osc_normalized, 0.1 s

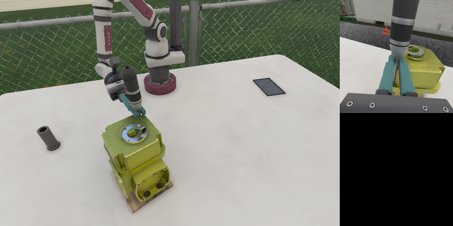R 436 -132 207, 92 37 -16, 37 -93 -2, 10. Camera 866 -125 561, -74 15 -65, 22 97 -4

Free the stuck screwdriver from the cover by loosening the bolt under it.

[0.000, 0.000, 0.000, 0.000, 0.000, 0.000, 1.00]
